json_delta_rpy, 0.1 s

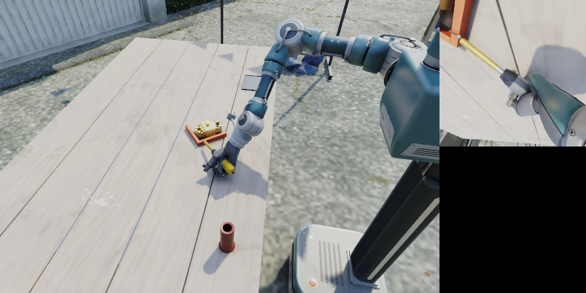R 611 30 802, 78 60 -21, -22 -6 -97, 0, tips 10 51 119, 20 37 118, 7 40 72, -10 40 71, -22 38 68. Base. Camera 422 677 1538, 15 -71 -69, -98 -20 -1

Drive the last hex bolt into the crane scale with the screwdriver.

{}
